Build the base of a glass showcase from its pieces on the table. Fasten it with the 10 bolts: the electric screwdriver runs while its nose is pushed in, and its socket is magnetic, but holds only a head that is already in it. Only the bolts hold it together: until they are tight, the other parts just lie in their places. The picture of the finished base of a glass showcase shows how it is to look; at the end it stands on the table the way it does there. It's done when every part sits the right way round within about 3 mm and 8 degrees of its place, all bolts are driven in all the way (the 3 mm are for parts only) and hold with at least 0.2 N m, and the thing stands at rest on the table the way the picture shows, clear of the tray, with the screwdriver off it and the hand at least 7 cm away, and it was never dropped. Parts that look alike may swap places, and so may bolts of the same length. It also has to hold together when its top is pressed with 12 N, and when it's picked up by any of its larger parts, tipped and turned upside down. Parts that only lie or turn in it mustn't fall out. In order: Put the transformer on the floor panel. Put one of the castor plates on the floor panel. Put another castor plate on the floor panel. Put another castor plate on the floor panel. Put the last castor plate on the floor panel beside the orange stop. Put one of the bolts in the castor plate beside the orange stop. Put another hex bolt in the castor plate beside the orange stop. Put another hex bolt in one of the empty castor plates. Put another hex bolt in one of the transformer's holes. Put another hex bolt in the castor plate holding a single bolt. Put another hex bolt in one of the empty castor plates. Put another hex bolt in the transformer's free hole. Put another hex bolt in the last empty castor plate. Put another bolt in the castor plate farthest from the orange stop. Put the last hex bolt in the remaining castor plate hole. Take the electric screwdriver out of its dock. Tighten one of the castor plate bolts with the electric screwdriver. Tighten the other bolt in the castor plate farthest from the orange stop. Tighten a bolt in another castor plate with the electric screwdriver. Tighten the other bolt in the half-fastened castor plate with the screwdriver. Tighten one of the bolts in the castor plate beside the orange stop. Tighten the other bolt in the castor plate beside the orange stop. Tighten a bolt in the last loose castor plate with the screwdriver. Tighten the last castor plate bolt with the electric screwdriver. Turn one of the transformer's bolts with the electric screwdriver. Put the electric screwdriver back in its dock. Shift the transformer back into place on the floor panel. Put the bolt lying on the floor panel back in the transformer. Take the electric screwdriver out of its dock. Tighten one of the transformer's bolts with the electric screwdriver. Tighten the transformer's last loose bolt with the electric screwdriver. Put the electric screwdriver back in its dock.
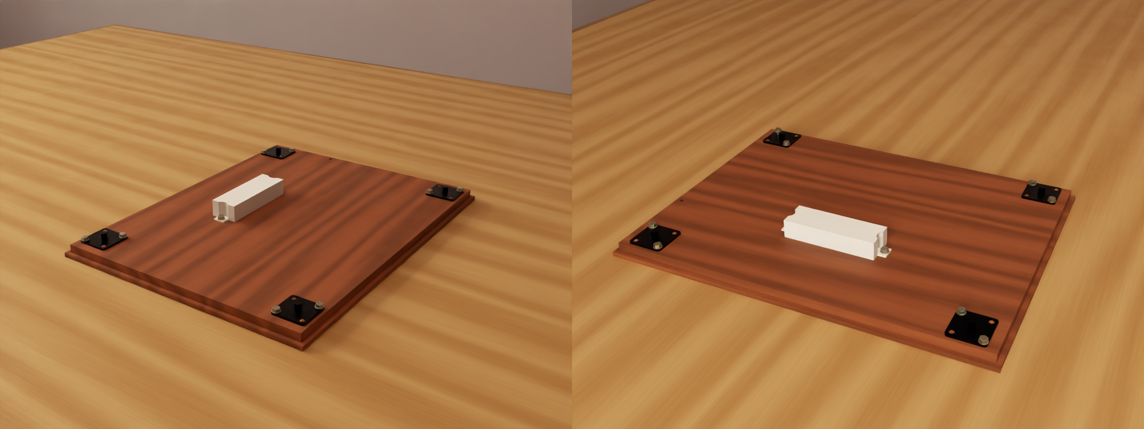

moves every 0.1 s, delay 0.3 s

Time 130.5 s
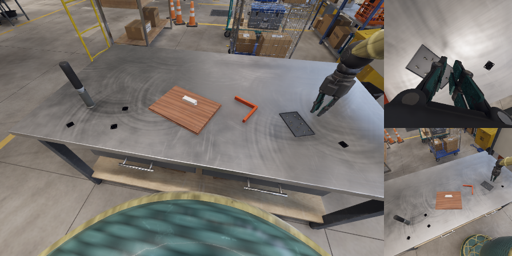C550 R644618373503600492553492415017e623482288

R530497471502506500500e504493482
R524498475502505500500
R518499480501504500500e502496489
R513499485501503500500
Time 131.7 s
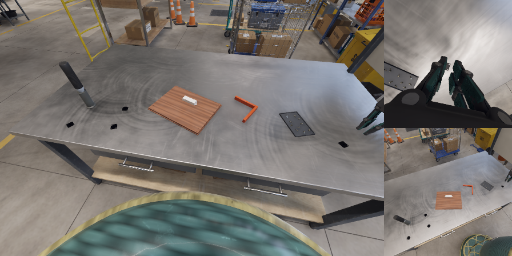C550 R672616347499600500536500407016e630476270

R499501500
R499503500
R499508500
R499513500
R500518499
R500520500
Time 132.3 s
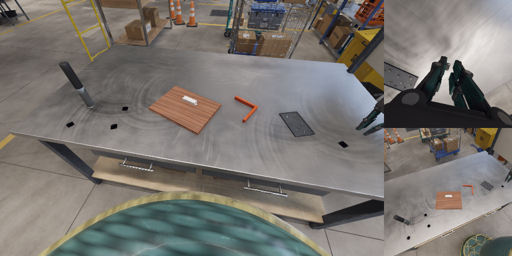C550 R672617348499600500536500407017e630477271

R499518500
R499514500
R499508500
R499503500
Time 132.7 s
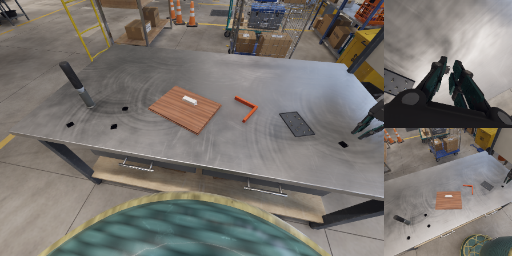C550 R672624348499600500536500407017e632480274

hold
hold
R500500500
hold
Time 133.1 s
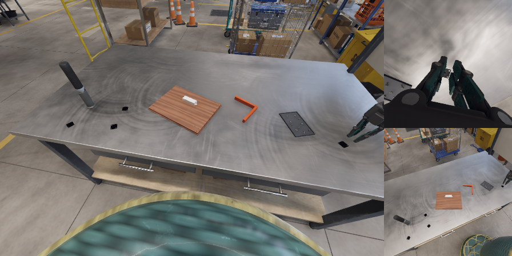C550 R672628348499600500536500407016e633482276

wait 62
R498500499
R496501498
R494504498
R493507498500501499500
R493511498
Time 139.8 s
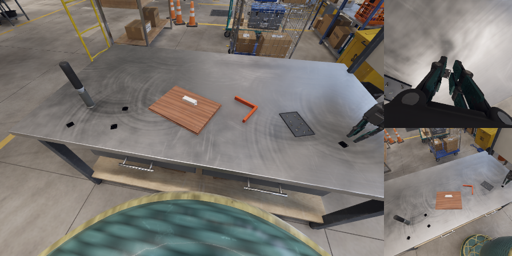C550 R672628347499600500536500407016e633482277

R495513499
R498512499
R500510499
R500507499
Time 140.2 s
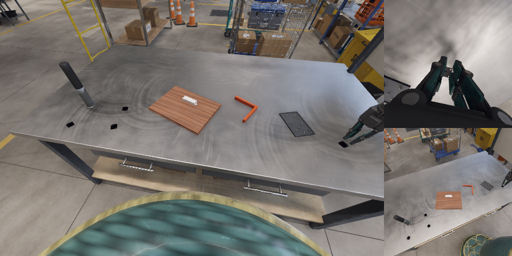C550 R669632347500600500535500406017e631482279

R500504500
hold
hold
R500500500500500500490
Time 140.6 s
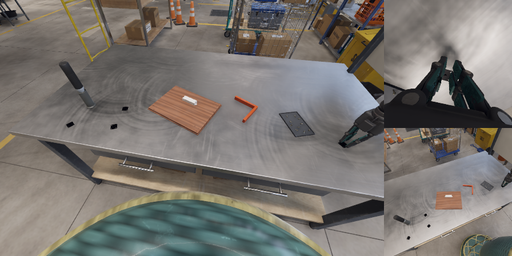C550 R669636346500600500535500406016e632484281

hold
hold
hold
hold
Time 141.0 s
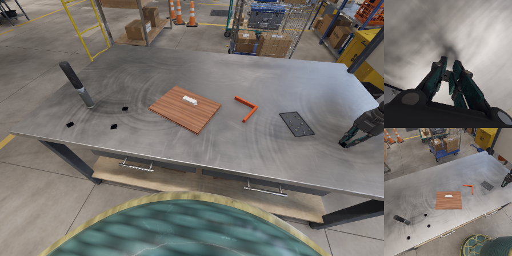C550 R669637346500600500535500406007e633485281

R499500500500500500497
hold
hold
hold
hold
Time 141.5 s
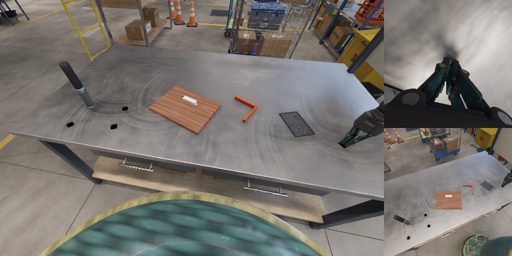C550 R669637346500600500535500406004e633485281

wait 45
R499499500
R499497500
R500493500
R499486500
R497480500500499500500
R492478501500495500500
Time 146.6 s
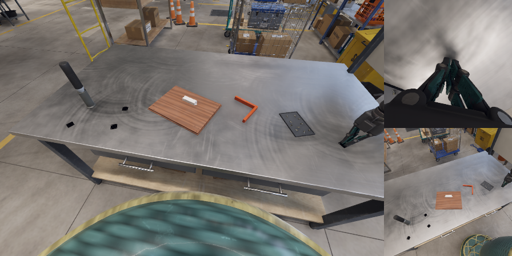C550 R669636346500600500535500406004e632484281

R484480503500489500500
R472487506500482500500
R462493509500476500500e494494495
R455498510500472500500
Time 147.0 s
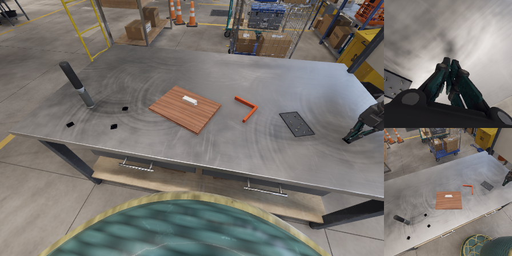C550 R667628347500600500540500408004e630480277

R451500510500470500500
R450500508500468500500e497497500
R449499507500468500500
R450499507500469501500
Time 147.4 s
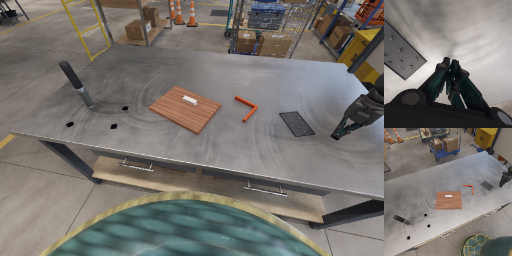C550 R650625350500600500571500429004e627477275

R449499508500469501500e498501503
R449499508500468501500
R449499506500468500500
R448499505500468500500e497502508
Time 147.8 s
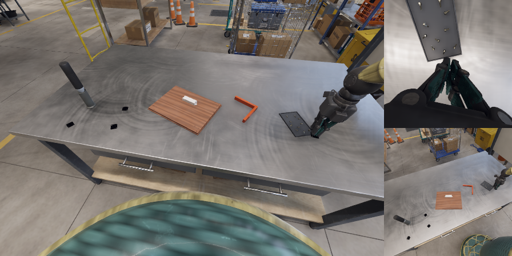C550 R628626354500600500595500470004e624475276

R447499505500468501500
R448500505500469501500
R449500505500469501500
R447499505500468501500
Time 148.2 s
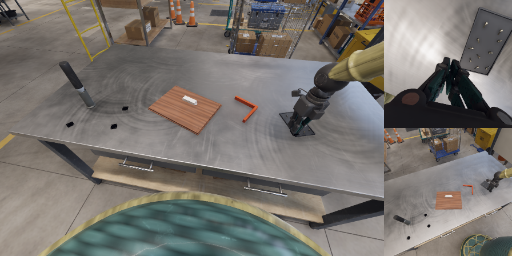C550 R606625356501600500598499518004e622475280

R448499503500468501500e497507515
R449500502500469501500
R449501502500469501500
R450500502500468501500e494510519
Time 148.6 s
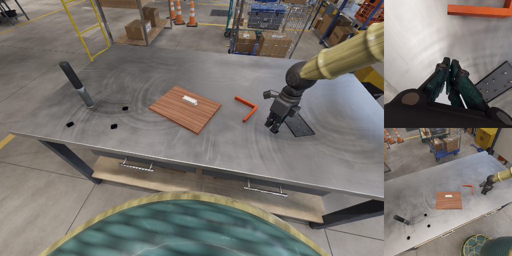C550 R583625358500600500579500561004e618477286

R450500501500468501500
R452500501500469501500e492511521
R452501501500469501500
R453501501500468501500
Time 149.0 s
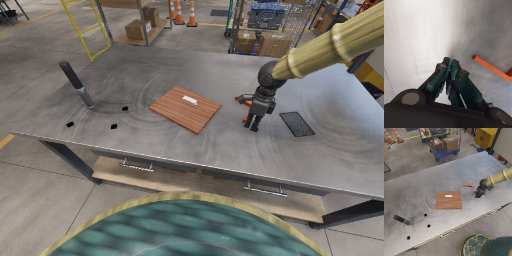C550 R561625359500600500542500591004e614480294

R453500501500468500500e489513522
R454499502500469500500
R454500502500469501500
R454500502500469501500
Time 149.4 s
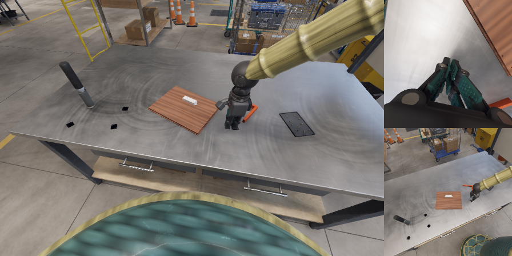C550 R541625359500600499495501600004e609484303

R455501502500469501500
R457504502500469501500e485519525
R461507502500472501500
R469509501500477501500
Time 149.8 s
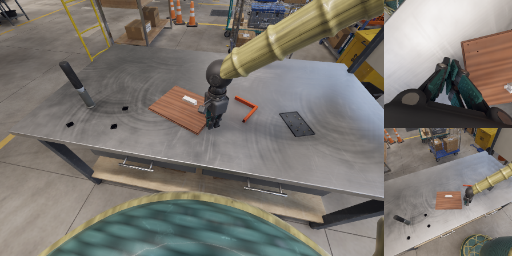C550 R521625360500600499450501586004e601489313

R477509501500483500500
R487506501500490500500
R494503500500496501500
hold
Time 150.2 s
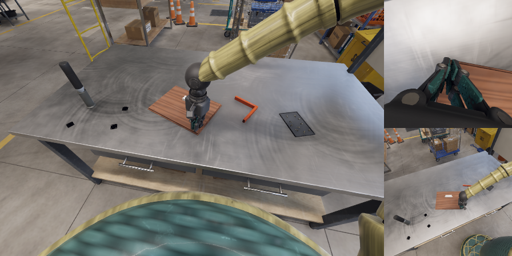C550 R506628361500600499421501561004e594497323

hold
R500500500500500500500
hold
hold
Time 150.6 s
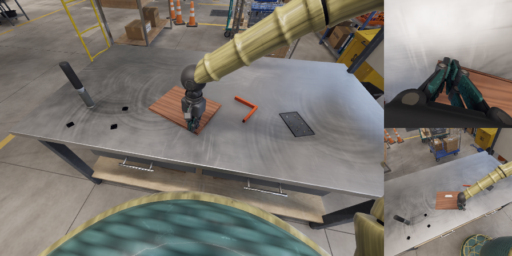C550 R503629361500600499417500556004e592499326

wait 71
R500501500501499500500
R500503499
R500505499500499499500
R500506500
R499507500e500505504
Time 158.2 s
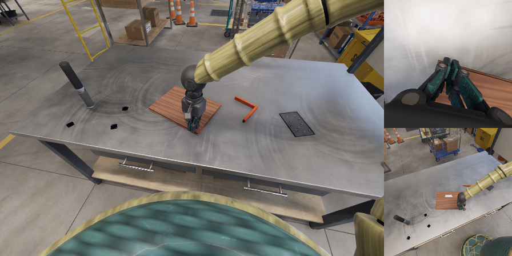C550 R503630361500600499417500555004e592499325

R499506499
R500505499
hold
R500501500
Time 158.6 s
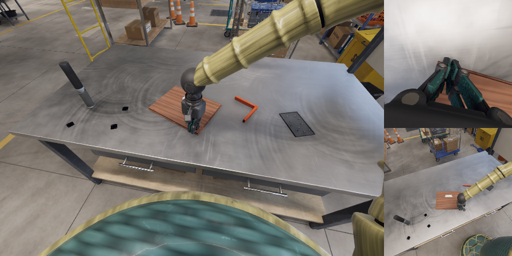C550 R503632361501600499416501554004e591500327

hold
hold
hold
hold
hold
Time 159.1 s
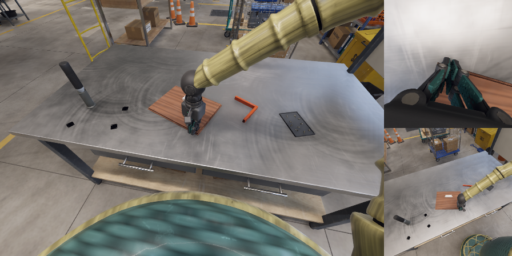C550 R503634361501600499416501554004e590501327

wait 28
R500501500
hold
hold
R500502500
hold
hold
R499501500
hold
hold
hold
hold
hold
hold
hold
hold
hold
hold
hold
hold
hold
hold
hold
hold
hold
hold
hold
hold
hold
hold
hold
hold
R500501500500500500516
hold
hold
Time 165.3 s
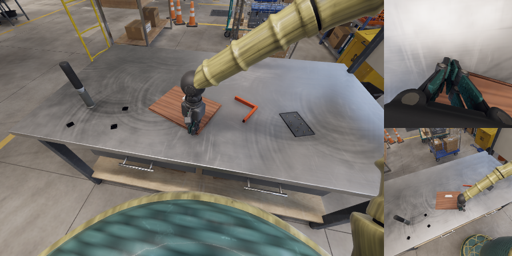C550 R503634361501600500416501555004e590501328

hold
hold
hold
hold
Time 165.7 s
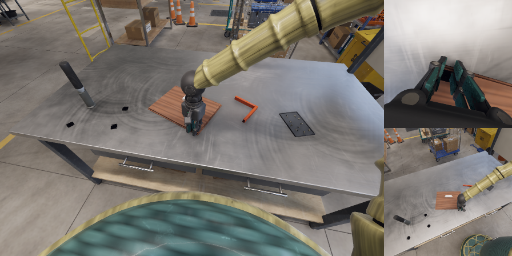C550 R503634361501600500416501555021e590501327

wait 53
R499500500
R500497500
R500490500
R500482499
R500478499
R500477500
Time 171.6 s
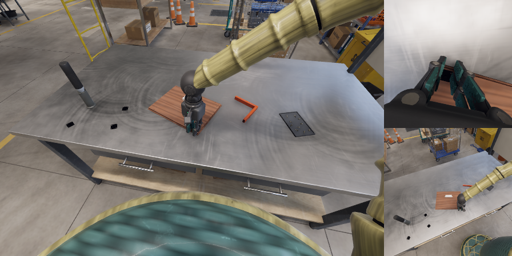C550 R503633361501600500416501555022e590500327

R500482500
R500490500
R500496500
Re504503501
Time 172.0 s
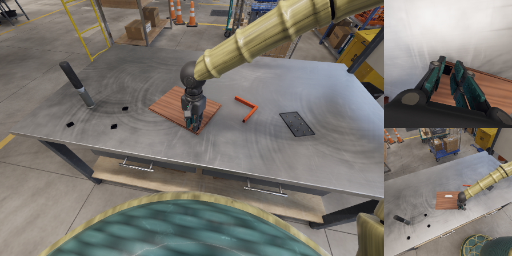C550 R503625361501600500416501555022e593496323

hold
hold
hold
hold
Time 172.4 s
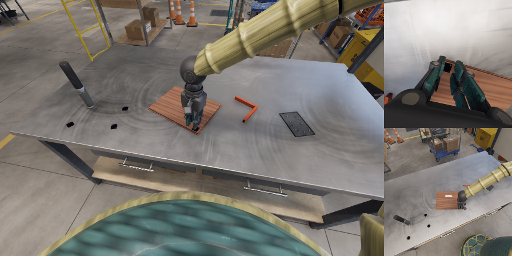C550 R503622361501600500416501555022e594496322

R498500500 B500500504
R493500500500499500500 B500500514
R485500500500497500500 B500500527
R477501500500495500500 B500500540
R473500500500494500500 B500500551
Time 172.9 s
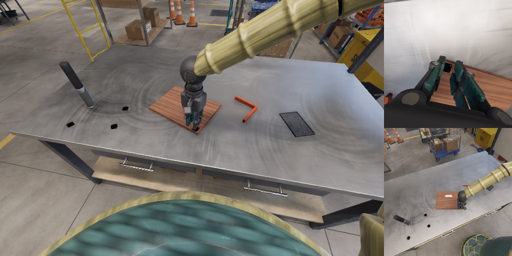C550 R503622361501600500416501555022e594496323

R473500499500495500500 B500500561
R476500498500496500500 B500500568
R480499499501496500500 B500500572
R485499499501497500500 B500500576
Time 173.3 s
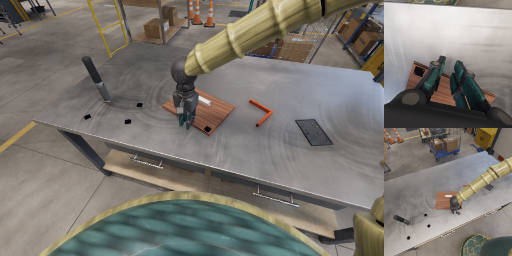C550 R494622361500600499413501549022e587497325

R489500499500498500500 B500500577
R494500499 B500500575
R500500500 B500500571
R506500500e508502500 B500500564
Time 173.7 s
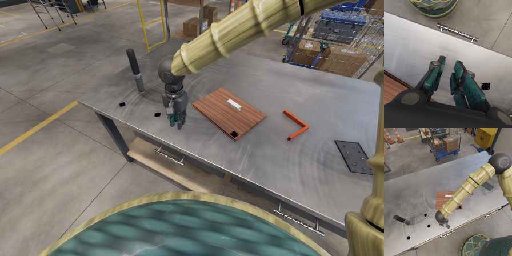C550 R486622360501600500410501544022e580497328

R511500501500502501500 B500500556
R516500501500503501500 B500500545
R520500501500504500500 B500500533
R524499501500505500500 B500500520
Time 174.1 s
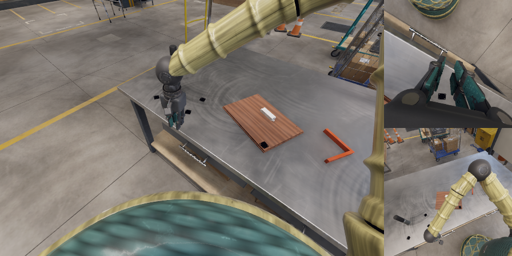C550 R485622360501600500410501543022e580498328

R527499501500506500500 B500500509
R527499500500505500500e521498491
R521500499500504500500
R512500500500503500500
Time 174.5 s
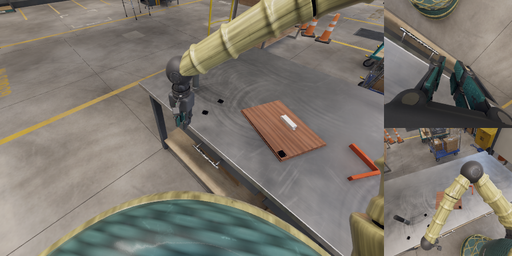C550 R494622361500600499413501549022e587497326

R506500500
hold
hold
hold
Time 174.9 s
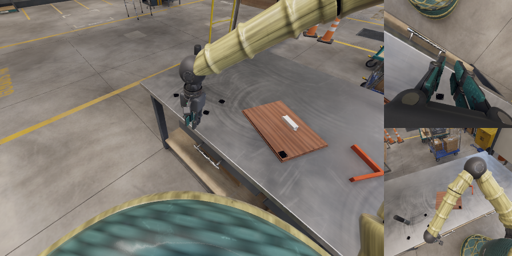C550 R502622361500600500416500554022e593496322

hold
hold
hold
hold
hold
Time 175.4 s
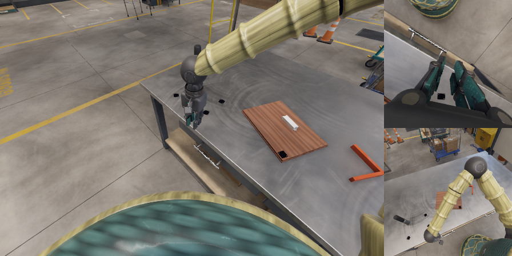C550 R503622361500600500416500554022e594496322

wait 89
R500499500
R500497501
R501494502500500500494
R504489506
R509487512
R516491521500501500500
R521498530
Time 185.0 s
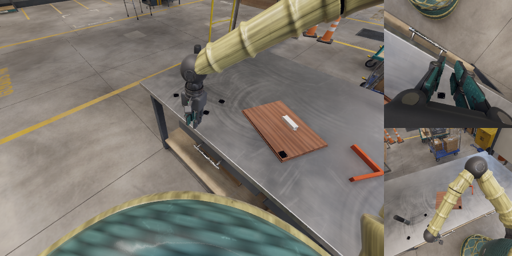C550 R503621361500600500416500554020e595495322

R525503536500501500500e517515505
R527506539500501500500
R529507541500501500500
R529506542501502500500e512518507
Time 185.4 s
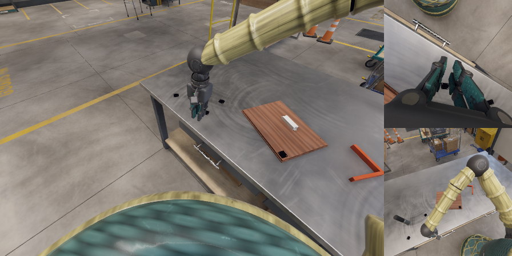C550 R510617370500600499416500555016e600497321

R529506541
R528508539500501499500
R526511538500501499500e506519509
R523514534501501500500
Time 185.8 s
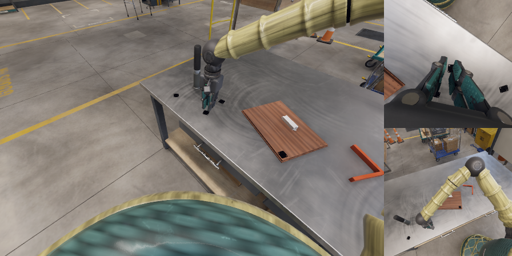C550 R522620387500600499418500557016e606505324

R519515527501501500500
R513512518
R506507510
R502503504
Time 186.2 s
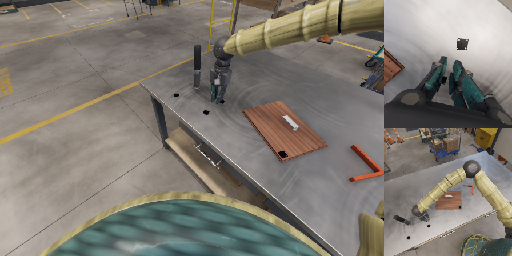C550 R533624403500600498418501558016e609513327

R501500501
hold
hold
hold
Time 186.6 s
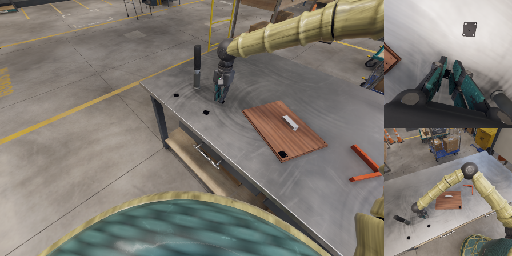C550 R537628409500600499419501558016e609517330

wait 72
R500500501
R501501502
R503504503
R505508505
R505511506
